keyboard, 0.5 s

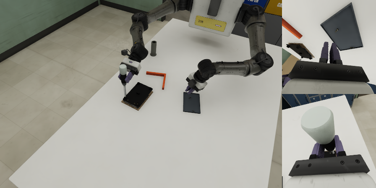R -89 683 724, -46 41 -78, -86 -1 51, 31. L 275 787 735, -30 95 4, 55 21 -81, 9. Base. Camera 865, 0 74 67, 100 0 0

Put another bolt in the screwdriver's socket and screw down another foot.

R> x31 L> d2 f35 s1 k10 e13 l3
